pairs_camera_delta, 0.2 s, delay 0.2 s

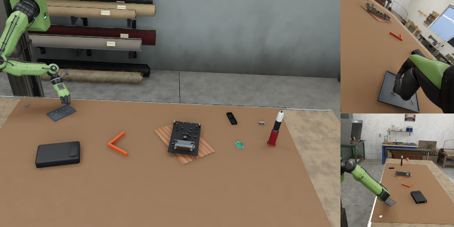R -633 -55 1939, -2 84 54, 60 44 -66, 0, tips 17 39 106, 19 51 108, 6 45 63, -10 43 56. Base. Camera 1953, 4 -80 -60

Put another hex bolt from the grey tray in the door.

position x=+1 y=+0 z=+0 rotation rx=-0.1 ry=+0.0 rz=+0.0 thumb thumb_x=+1 thumb_y=+6 thumb_z=-3 index index_x=+1 index_y=-6 index_z=-4 middle middle_x=+0 middle_y=+0 middle_z=+0 ring ring_x=+0 ring_y=+0 ring_z=+0 | base forward=+40 left=+0 turn_left=+0.0
